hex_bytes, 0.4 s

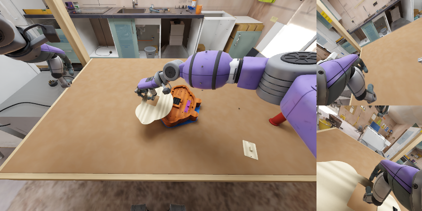R -67 401 387, -12 99 6, -95 -13 29, 10, tips 18 28 107, 18 63 108, 6 44 68, -10 41 61. L -295 226 302, 0 100 0, 34 0 -94, 24, tips 16 -20 106, 17 -74 108, 7 -44 74, -10 -40 66. Base. Head 0 50. Camera 1257, 0 77 64, 100 0 0

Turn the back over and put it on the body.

5D85507618018118B7FFF800800800800800800800800800800800800800800800800800800C1B800800800800800800800800800800800800800800800800800
